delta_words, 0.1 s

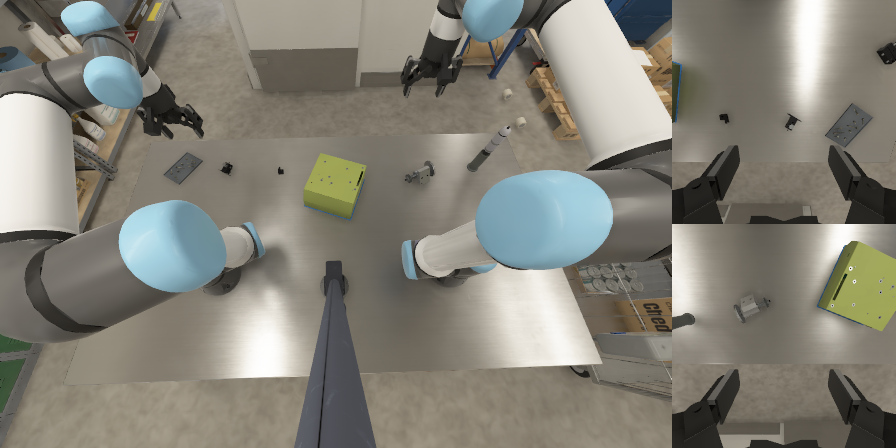R 251 449 601, 0 100 0, -100 0 -3, 85. L -456 518 511, 1 100 1, -100 1 -3, 85. Camera 840, 0 92 39, 100 0 0

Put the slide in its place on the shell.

R right 0 tipaway 0 L left 43 down 10 near 31 tipaway 0
